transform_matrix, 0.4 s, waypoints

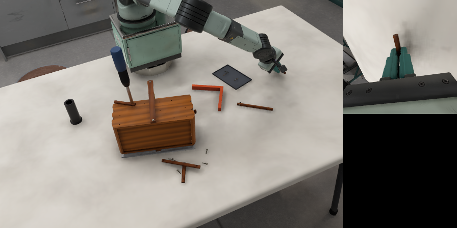R 341 462 31, -16 59 -79, 20 -76 -62, 8. Camera 1240 -337 920, -67 22 -70, 39 92 -8
matrix: 0.965 0.204 -0.161 0.341 0.260 -0.761 0.594 0.462 -0.001 -0.615 -0.788 0.031; gripper: 0.008

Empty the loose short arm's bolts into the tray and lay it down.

matrix: 0.966 0.204 -0.161 0.341 0.260 -0.762 0.593 0.462 -0.002 -0.615 -0.789 0.029; gripper: 0.004
